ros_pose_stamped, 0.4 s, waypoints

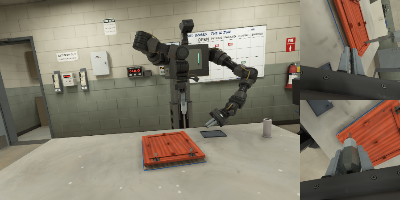R 459 -227 258, 1 0 -100, 89 -46 1, 34. L 490 -87 92, 12 -92 -37, -57 -37 73, 5. Base. Camera 1256 -586 428, -97 18 -16, 20 98 -9
right_pose: {position: {x: 0.4587, y: -0.2272, z: 0.2575}, orientation: {x: 0.854, y: 0.520, z: 0.005, w: 0.000}}
right_gripper: {position: 0.0340}
left_pose: {position: {x: 0.4904, y: -0.0865, z: 0.0921}, orientation: {x: 0.799, y: -0.216, z: 0.216, w: 0.518}}
left_gripper: {position: 0.0052}
base: {forward: 0.0000, left: 0.0000, turn_left: 0.000}

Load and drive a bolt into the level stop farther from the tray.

right_pose: {position: {x: 0.4496, y: -0.2365, z: 0.2533}, orientation: {x: 0.854, y: 0.520, z: 0.003, w: 0.000}}
right_gripper: {position: 0.0241}
left_pose: {position: {x: 0.4810, y: -0.0586, z: 0.0883}, orientation: {x: 0.889, y: 0.109, z: 0.005, w: 0.444}}
left_gripper: {position: 0.0076}
